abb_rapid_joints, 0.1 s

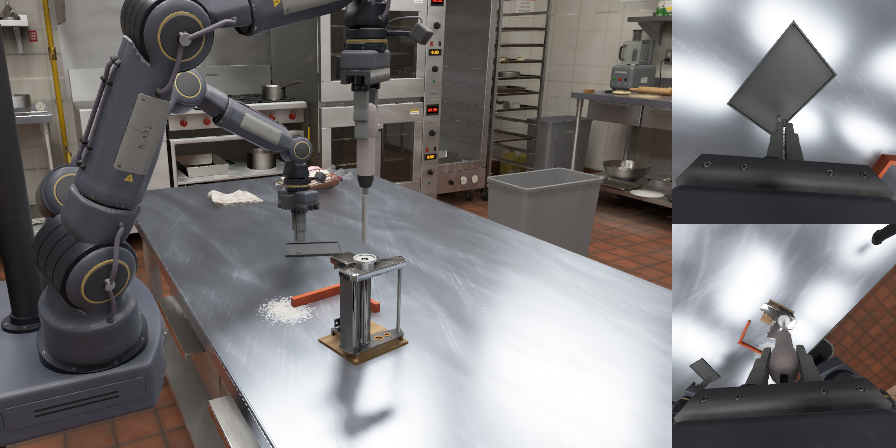R joints -20 24 -12 56 -15 103 52, 492 -232 395, 0 0 -100, -72 -69 0, 35. L joints 8 51 -2 67 -14 61 15, 588 279 50, -2 -11 -99, 30 -95 10, 2. Torso joints 449. Base. Camera 34 -1049 529, 42 86 -30, 90 -45 0
T_ROB_R: MoveAbsJ [-20.0,23.6,-11.7,56.2,-15.4,103.1,52.1], vmax, fine, tool0;
T_ROB_R: g_MoveTo 34.8;
T_ROB_L: MoveAbsJ [8.0,50.8,-1.9,67.3,-14.2,61.3,15.1], vmax, fine, tool0;
T_ROB_L: g_MoveTo 1.8;
Set_torso [449.4];
Set_base [0.0,0.0,0.0];

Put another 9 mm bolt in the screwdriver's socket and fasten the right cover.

T_ROB_R: MoveAbsJ [-20.1,23.6,-11.6,56.0,-15.4,103.3,52.0], vmax, fine, tool0;
T_ROB_R: g_MoveTo 24.8;
T_ROB_L: MoveAbsJ [9.7,50.0,2.6,68.7,-12.2,62.6,7.3], vmax, fine, tool0;
T_ROB_L: g_MoveTo 0.1;
